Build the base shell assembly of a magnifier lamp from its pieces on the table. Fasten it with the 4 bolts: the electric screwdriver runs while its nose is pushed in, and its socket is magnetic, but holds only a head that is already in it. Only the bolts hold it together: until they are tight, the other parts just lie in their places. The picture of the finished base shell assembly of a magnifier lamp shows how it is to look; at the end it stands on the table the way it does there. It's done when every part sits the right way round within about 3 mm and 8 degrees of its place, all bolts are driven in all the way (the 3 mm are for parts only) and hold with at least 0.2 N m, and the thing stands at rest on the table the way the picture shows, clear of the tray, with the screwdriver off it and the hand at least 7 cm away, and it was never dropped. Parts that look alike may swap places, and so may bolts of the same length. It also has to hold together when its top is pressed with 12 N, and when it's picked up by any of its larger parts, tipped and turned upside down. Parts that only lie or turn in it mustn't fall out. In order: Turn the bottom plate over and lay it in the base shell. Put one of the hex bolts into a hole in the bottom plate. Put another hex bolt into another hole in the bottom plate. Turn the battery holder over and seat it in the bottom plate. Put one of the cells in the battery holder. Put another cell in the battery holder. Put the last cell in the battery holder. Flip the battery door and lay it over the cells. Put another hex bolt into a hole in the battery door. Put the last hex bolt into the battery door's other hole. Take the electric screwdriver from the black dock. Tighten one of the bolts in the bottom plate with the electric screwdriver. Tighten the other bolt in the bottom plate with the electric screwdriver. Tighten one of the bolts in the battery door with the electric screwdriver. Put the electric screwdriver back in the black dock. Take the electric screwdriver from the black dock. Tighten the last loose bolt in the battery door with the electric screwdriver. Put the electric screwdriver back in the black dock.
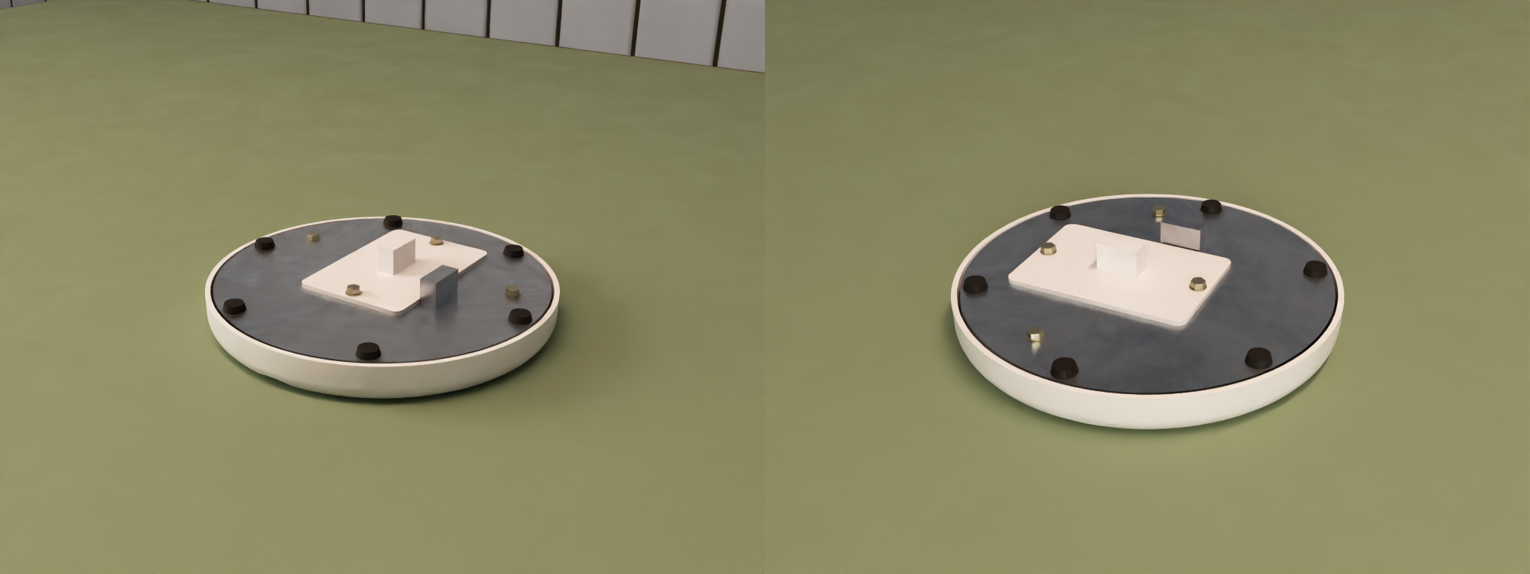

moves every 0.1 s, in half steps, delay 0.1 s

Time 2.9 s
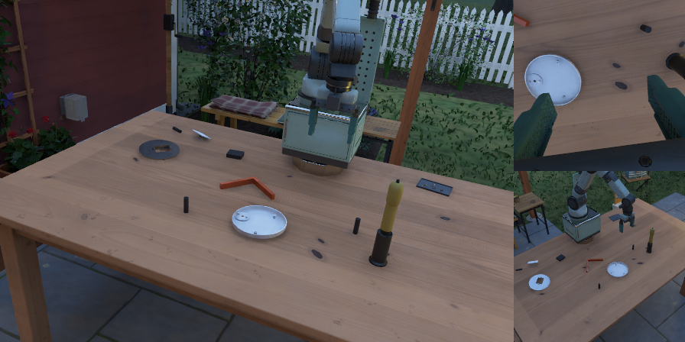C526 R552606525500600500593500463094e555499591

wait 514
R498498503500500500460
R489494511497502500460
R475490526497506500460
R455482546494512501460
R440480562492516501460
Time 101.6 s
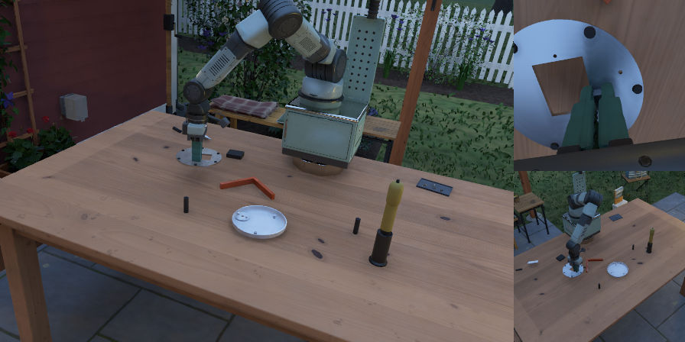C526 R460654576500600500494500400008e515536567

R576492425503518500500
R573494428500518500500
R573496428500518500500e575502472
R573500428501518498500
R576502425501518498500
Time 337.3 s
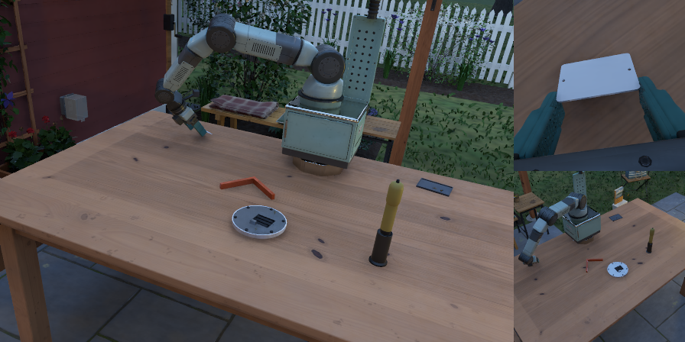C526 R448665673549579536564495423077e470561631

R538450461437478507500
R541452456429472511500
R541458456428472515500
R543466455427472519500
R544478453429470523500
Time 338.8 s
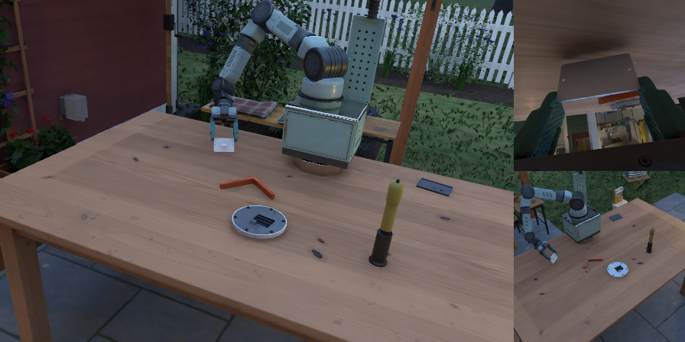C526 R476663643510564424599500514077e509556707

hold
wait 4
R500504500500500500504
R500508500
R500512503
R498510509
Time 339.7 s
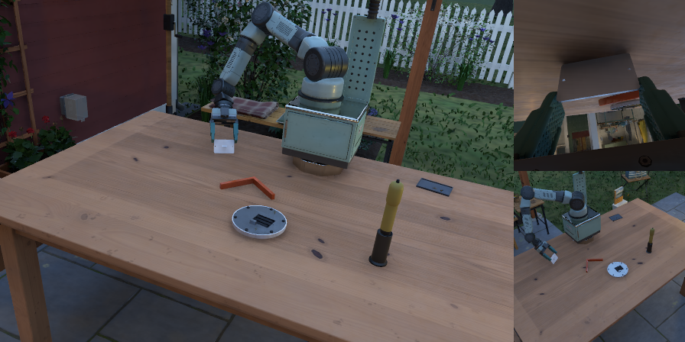C526 R476664643511564424599500514077e508557707

R499514512
R499514512
R499514512
R499516512
R500516510
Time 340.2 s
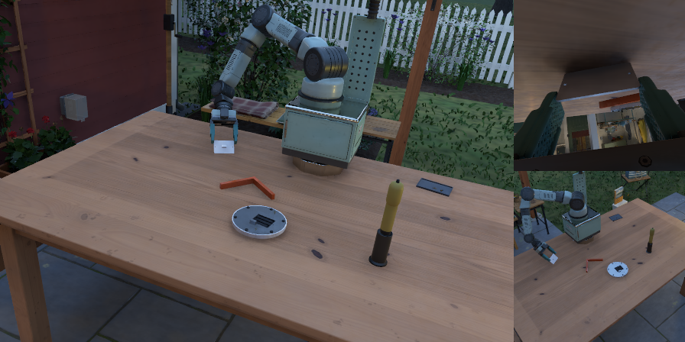C526 R475667646511564424599500514078e508560708

R498516509500500500504
R500518507
R498520506
R499516504
hold
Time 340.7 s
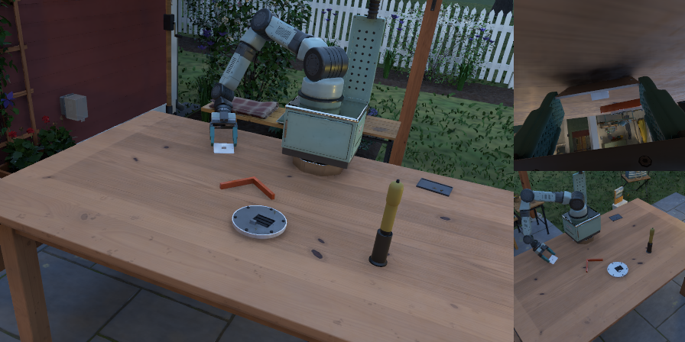C526 R475670649511564424599500514078e508563708

R500504500502500501500
hold
hold
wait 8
R500506500
R500508500
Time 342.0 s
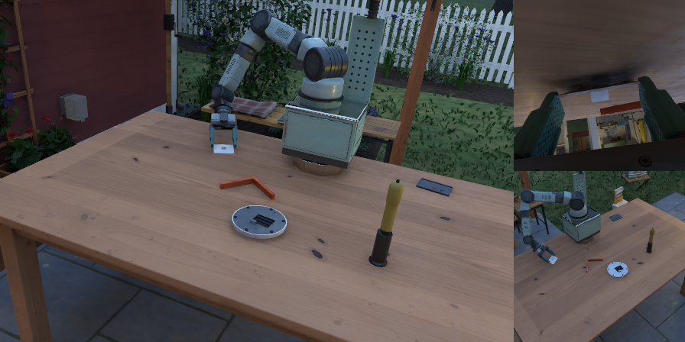C526 R475671649511564424599500514077e508563708

R499510502
R499512502
R500512500
R500512500
R500500500
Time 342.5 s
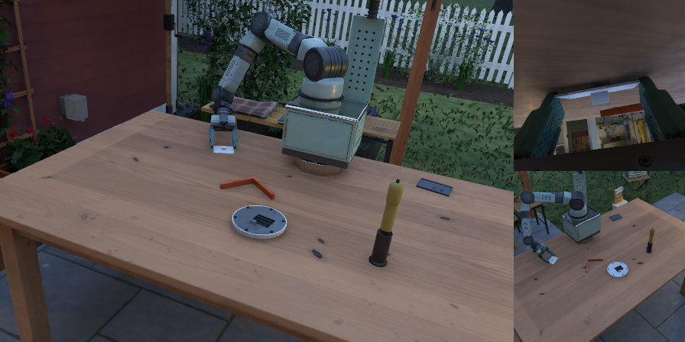C526 R475673649511564424599500514077e508565709

hold
hold
hold
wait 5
R500500500500500500514
R500500500500500500513
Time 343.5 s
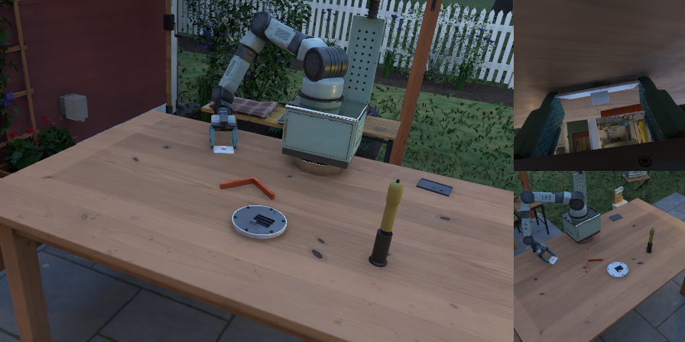C526 R475672649511564424599500514077e508565708

hold
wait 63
R500498500
R500484503
R500468507502498504460
R498454509506490512460
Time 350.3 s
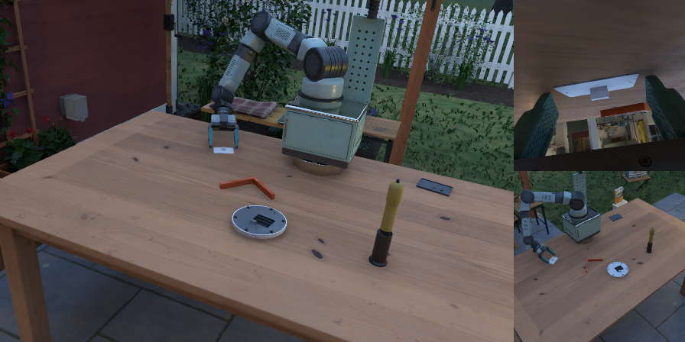C526 R475671649511564424599500514090e508564708

R498452509513480523460
R499462504522468534460
R500474500527456544460
R500480497529448545472
R501482498530446543500
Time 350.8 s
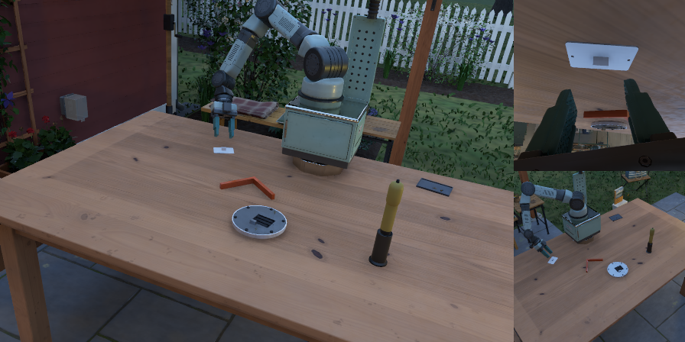C526 R475661651509579439588522542039e510544703

R501482498532444540500
R501484498532442534500e484438445
R501484496532440530500e482444441
R499486494532438527500
R499490494533436523500
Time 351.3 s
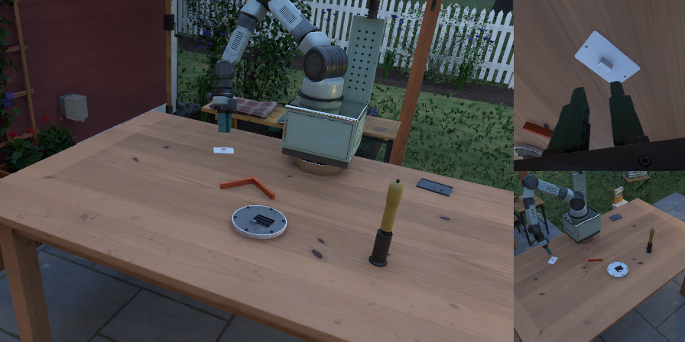C526 R475657650506594465550528582024e507531692

R500496493535436520500
R501506488533438516500
R501516488530444510500
R502526491521462506500e455502397
R501528496512482501500
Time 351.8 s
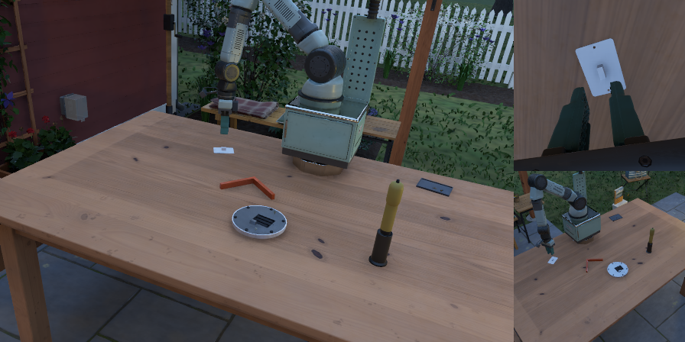C526 R475658648500600497490503599024e493521656

R500520500
hold
R500500500
hold
hold
hold
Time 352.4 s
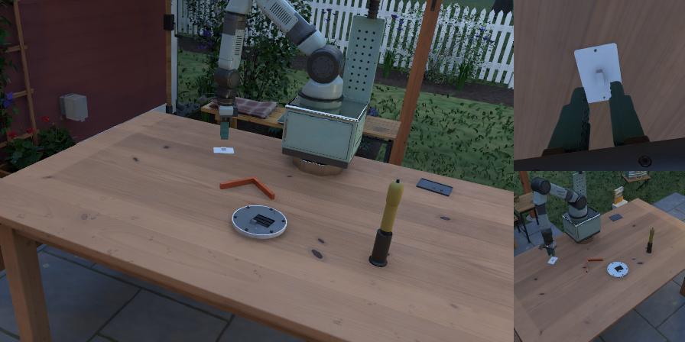C526 R475661647500600500486500599024e491522653

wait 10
R500504500
R500516500
R500530503
R500546503
R499554502
R500546500
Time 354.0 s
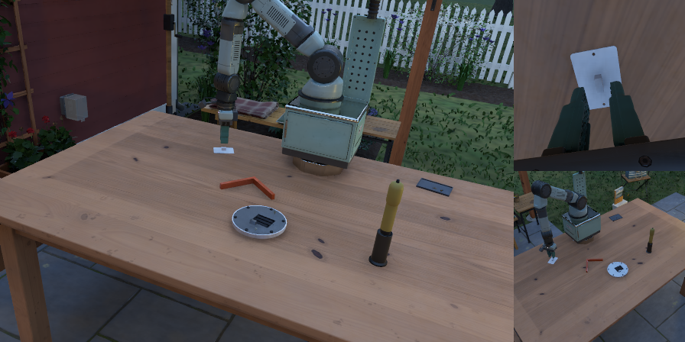C526 R475667648501600500486500599024e486527649

R500530500
R498514499
R498504499
hold
R502500501500500500476
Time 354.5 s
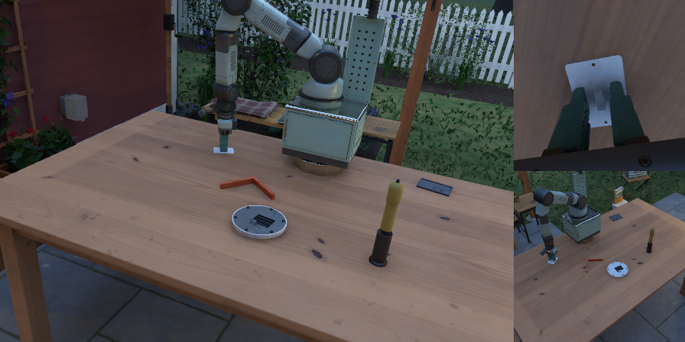C526 R475674647500600500486500599024e481534642

hold
hold
hold
hold
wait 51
R500496500
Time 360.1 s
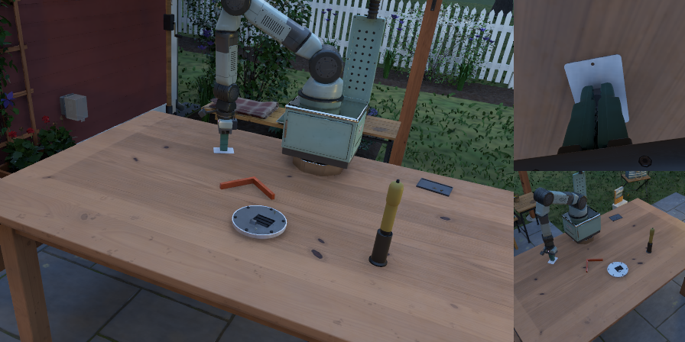C526 R475674648500600500486500599007e481534642

R498486499
R500472497
R503454482500502500500
R508440466500506500500
R518440441500510500500
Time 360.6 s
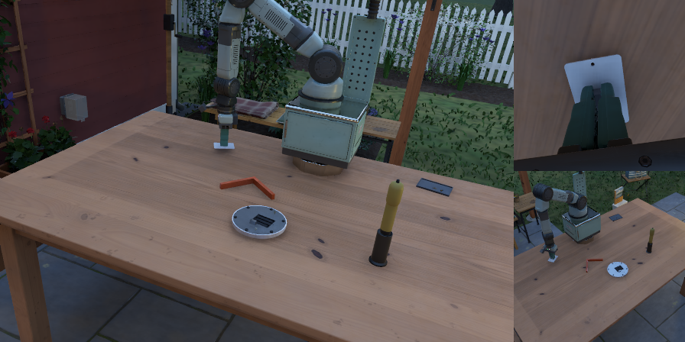C526 R476667645500600500488500599007e484529645

R526448424500514500500
R531460408500516500500
R530474402498516499500
R530484402498516499500
R530490402500514500500
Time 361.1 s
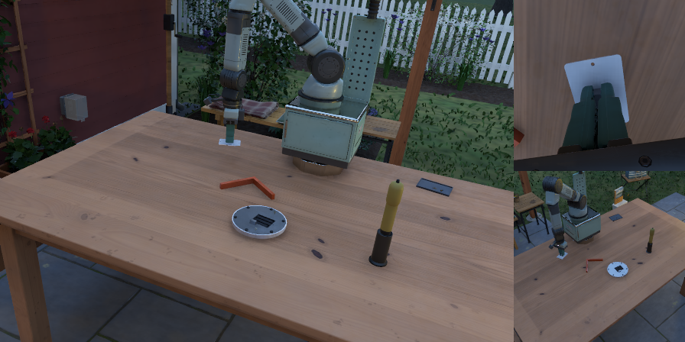C526 R482656623500600500501500600007e493517630

R531496400500514500500
R532498396498516499500
R532498396498516499500
R531496398500514500500
R531496400500514500500
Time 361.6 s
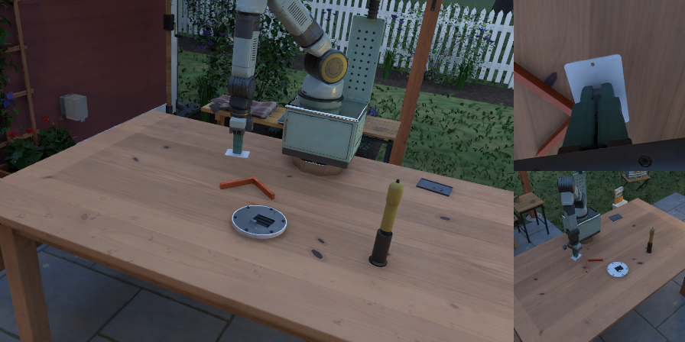C526 R491654594500600500516500599007e502515605

R531498398498514499500
R531500398498514499500e534508436
R529500396500514500500
R528502395500514500500
R528504395500516500500
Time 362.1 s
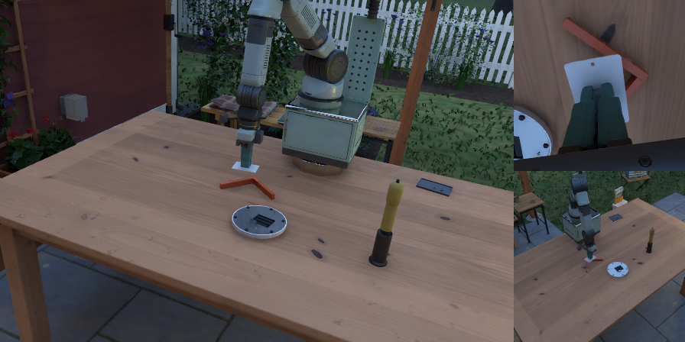C526 R499654569500600500527500596007e510517591

R529502396500516500500
R531500398500514500500
R531504398497514500500
R531510400497514500500
R534516400500516500500
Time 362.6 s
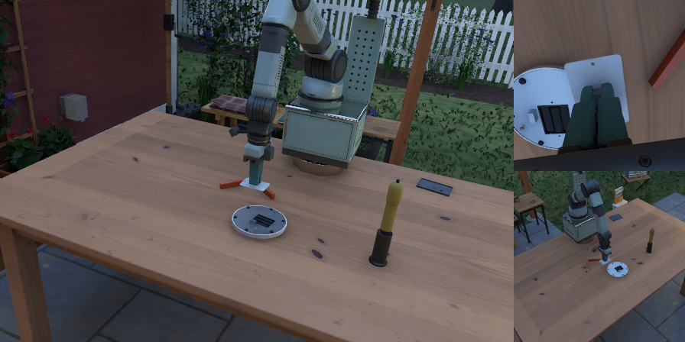C526 R507655539500600499542501591007e520523574

R533522404500516500500
R528532415498512499500
R520538435498510499500
R511538460
R505530484499502502500
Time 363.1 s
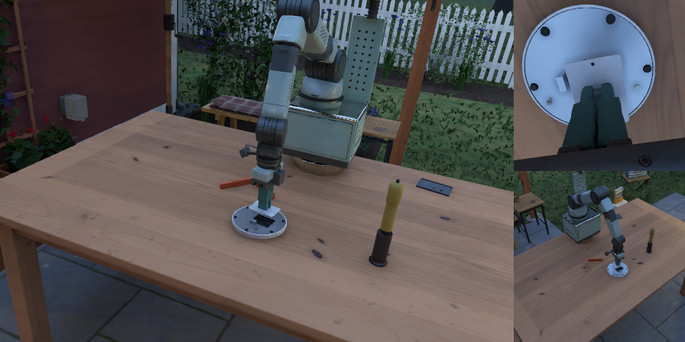C526 R514664520501600500551500586007e525535562

R501518496
hold
hold
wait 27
R498504499
R497510498
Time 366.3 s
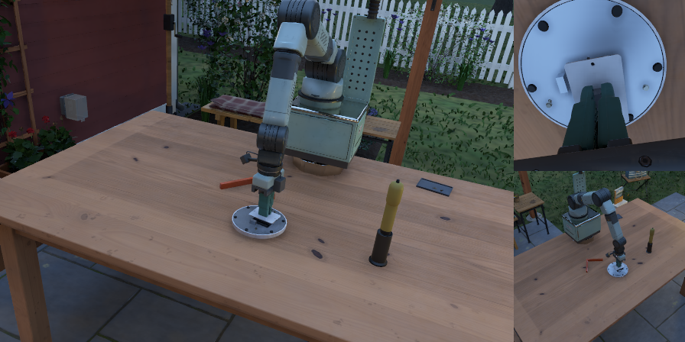C526 R514666520500600499551501586007e525537561

R497516498
R497516498
R498510496
hold
hold
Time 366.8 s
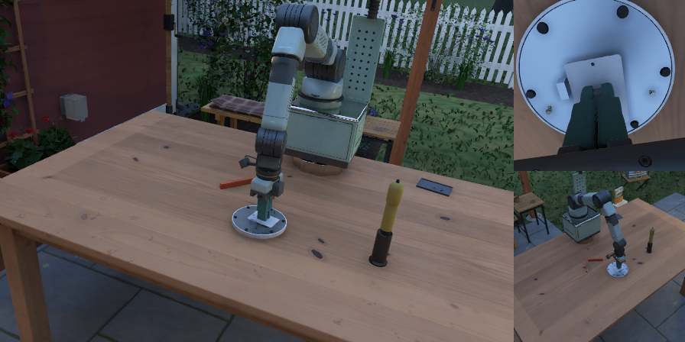C526 R513669519500600499551501586007e525540559

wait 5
R498500499
R498504499
R498508499
R498508499
hold
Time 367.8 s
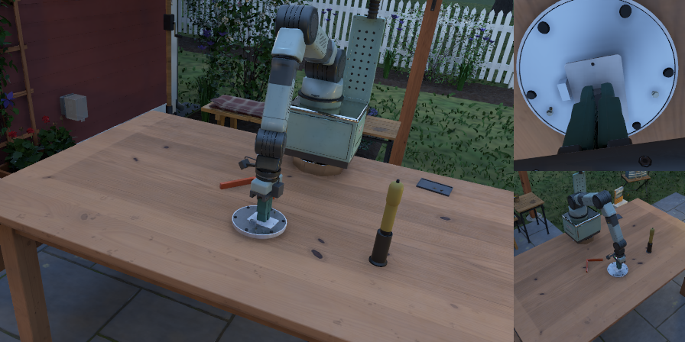C526 R513670519500600499551501586007e524541559

R500500500
hold
hold
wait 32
R500500500500500500514
R500500500500500500513
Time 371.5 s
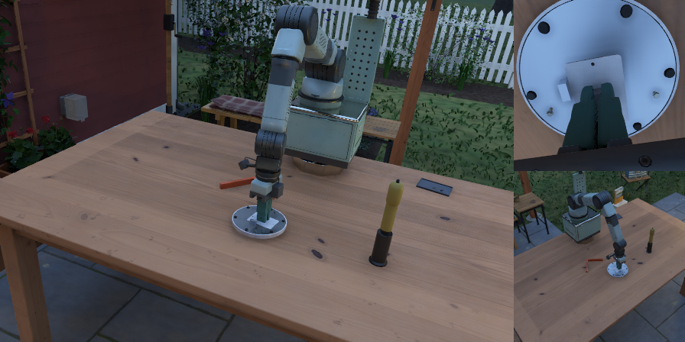C526 R513670519500600499551501586007e525541559

hold
hold
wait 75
R500498500
R500486500
R500472500500500500492
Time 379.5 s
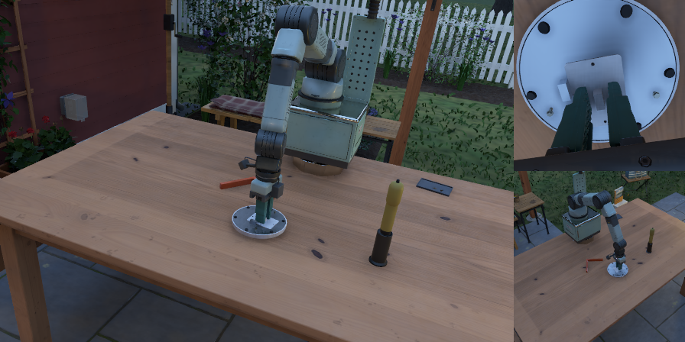C526 R513669519500600499551501586020e525540559

R508454506
R522438514
R549432525500498500500
R572438535
R585454543503496500500
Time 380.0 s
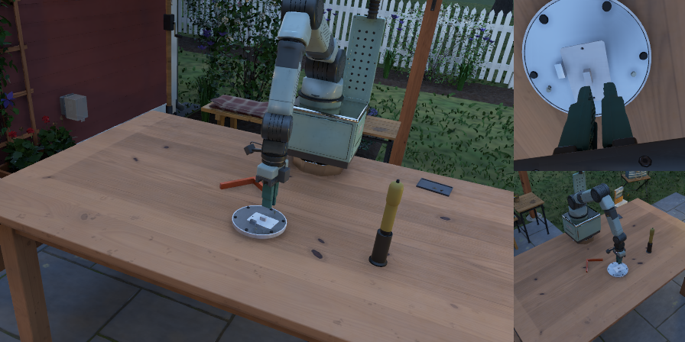C526 R520655522500600499550501586012e532526566

R592470548503496500500
R598482550501496498500
R599490551500496500500
R598492550500496500500
R599494551500496500500
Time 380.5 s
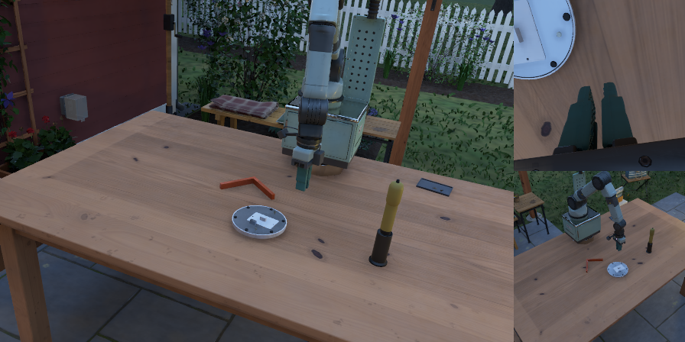C526 R545649535500600499547501588012e549515570

R593496549501496498500
R595498548501496498500
R597498547500496500500
R597498547500496500500
R601498550
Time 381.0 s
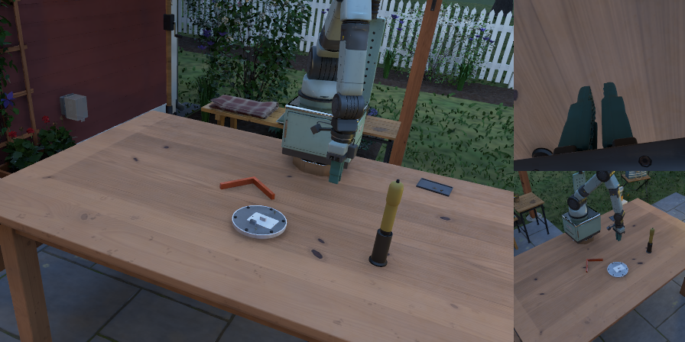C526 R570648548500600499544501590012e568512574

R599498551503496500500
R598500550
R601500553500496500500
R599500551500496500500
R599498551501496498500
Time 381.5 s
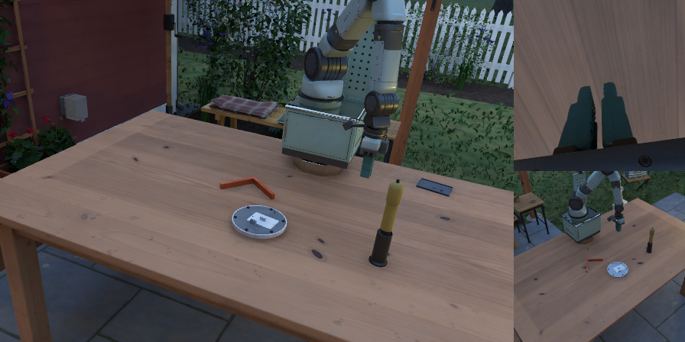C526 R594648560500600500542501591012e585510580

R601500550501496498500
R601500550500496500500
R602502551500496500500
R598502553500496500500
R598502553501496498500
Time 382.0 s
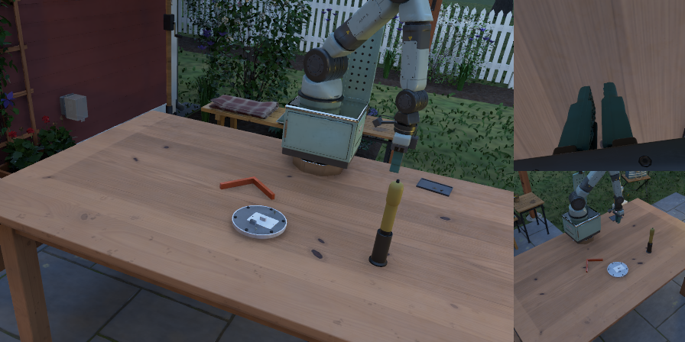C526 R620648573499600500539500592012e604511592

R597500552501496498500e556512556
R596502549500496500500
R595504548500496500500
R595510548
R597516552501496498500
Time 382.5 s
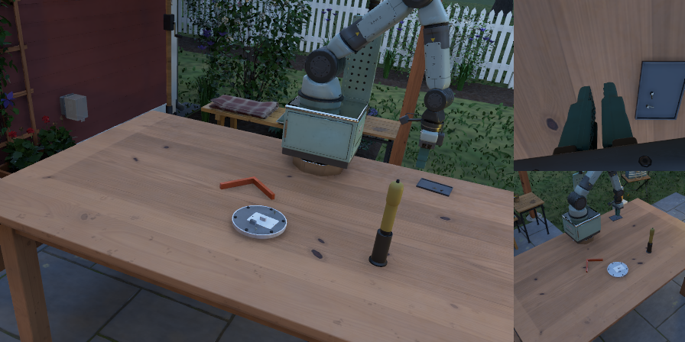C526 R648649588499600500535500594012e622517609

R586530549
R573542539500496500500
R547542524
R521536511
R503520502
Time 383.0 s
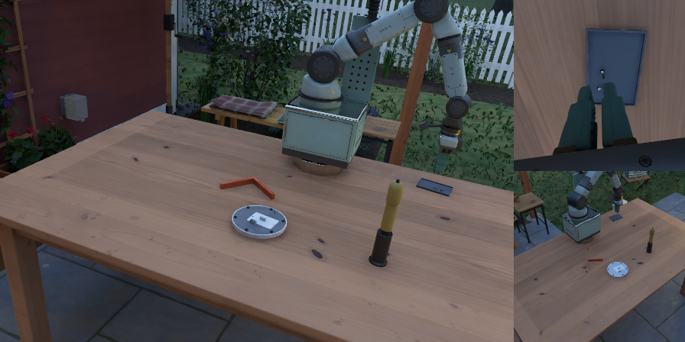C526 R667658598499600500532500595012e633528615

R500508500
hold
hold
hold
hold
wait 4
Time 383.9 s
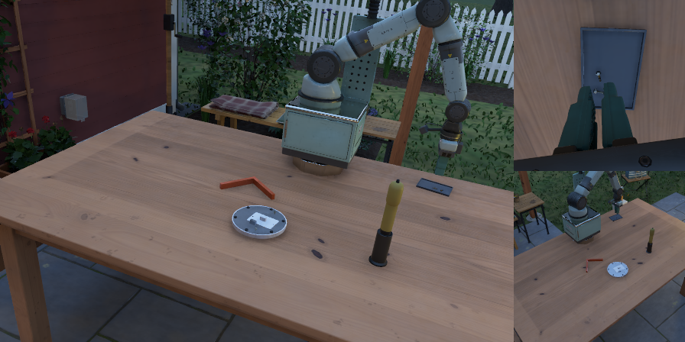C526 R667659598499600500533500595012e633528615

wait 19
R498504499498500499500
R494514501495500504500
R489530501490498507500
R486548505485496509500
R485556503485498509500
R489548504
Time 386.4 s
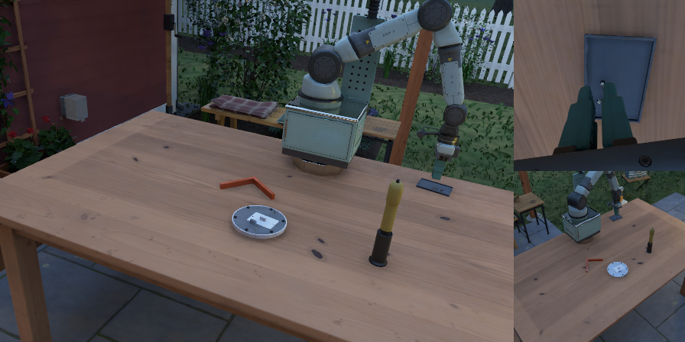C526 R664667598495600492531509595012e639536623

R496532502
R500516500499500502500
R500506500
hold
hold
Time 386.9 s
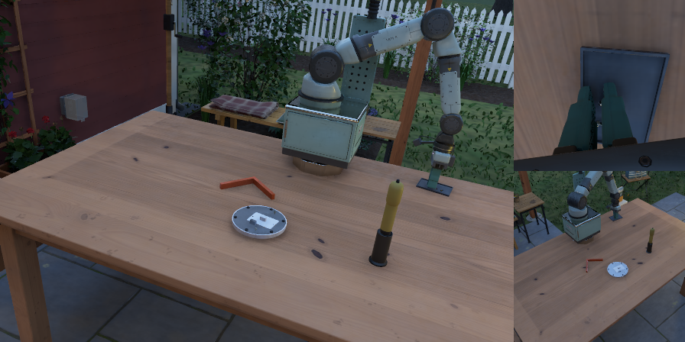C526 R663673599492599489531512594012e642540624

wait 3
R500504500
R500506500
R500508500
R500508500
R500500500
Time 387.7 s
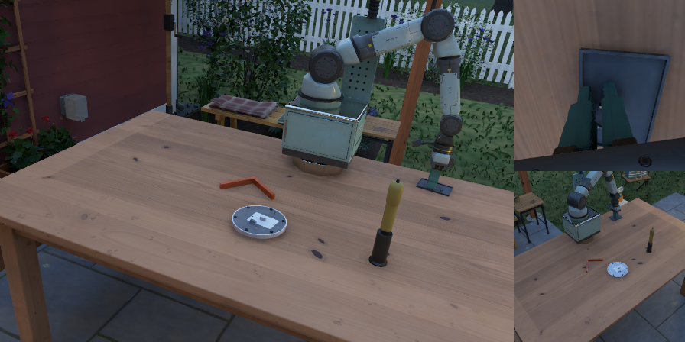C526 R663674599492599490531512594012e642541624

hold
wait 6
R500500500500500500488
hold
hold
hold
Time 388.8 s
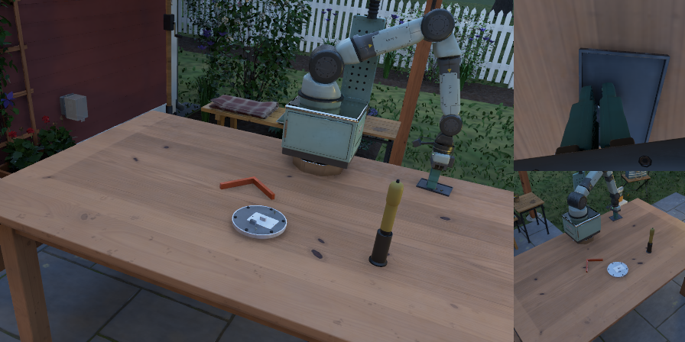C526 R663674599493599490531512594006e642540624

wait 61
R500490500
R498476499e488478493
R491458495500498503500
R479442489501498506500
R455438473503498512500
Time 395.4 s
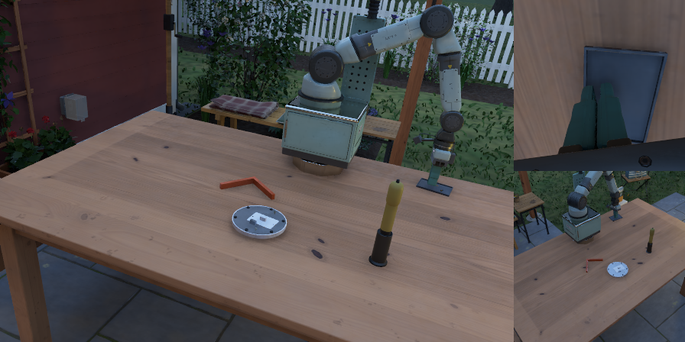C526 R662668598492599490530512595006e638533623

R428446459503498520500
R412458450503496525500
R403468445504496528500
R400480440504496528500
R401488441504496528500
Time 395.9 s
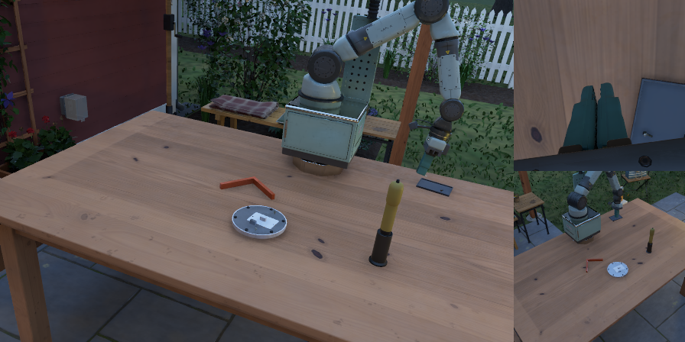C526 R642656586473596492524515596006e631526615

R398492442504496528500
R400494446504496528500
R398496442504496528500
R400498440505496526500
R401498439505496526500
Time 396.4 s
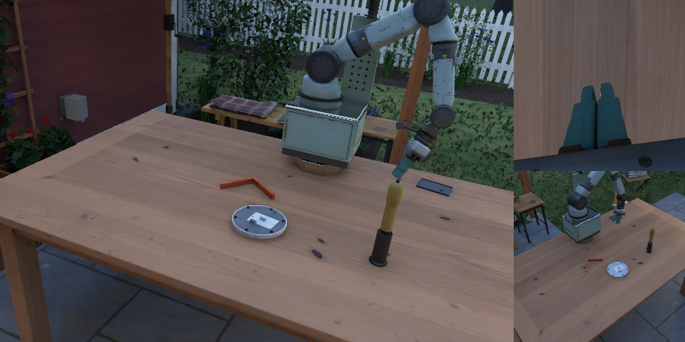C526 R615654571451587494517516597006e630529605

R400500436505496526500e506534459
R399500437505496526500
R400496440505496526500
R402494444505498526500
R402492444506498525500
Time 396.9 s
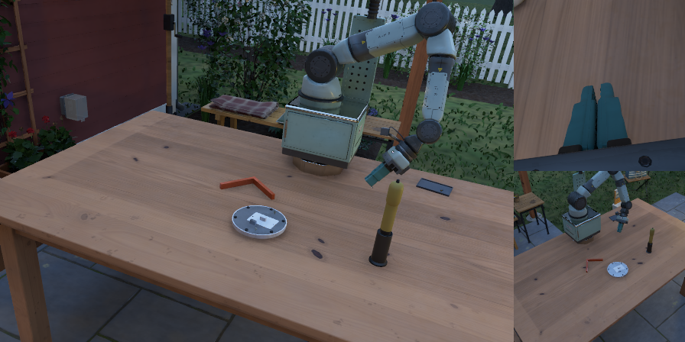C526 R589653555432573497510514598006e630539593

R400492446506498525500
R402494444505496526500
R401498441505496526500
R401498439506498525500e492564451
R402498440506498525500
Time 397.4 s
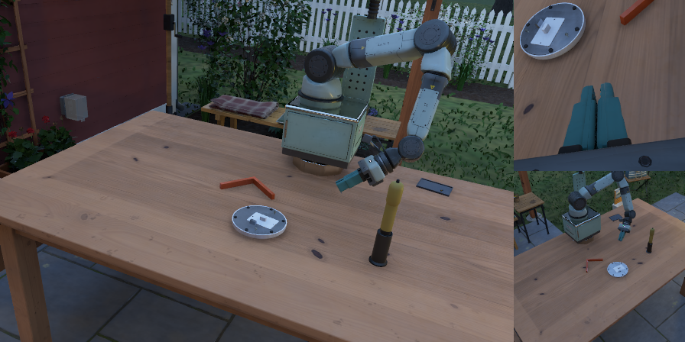C526 R565652542418557499506511599006e628548582

R404498441506498525500
R403498443506498528500
R403498445508498526500
R406504445506498525500
R406512442506498525500
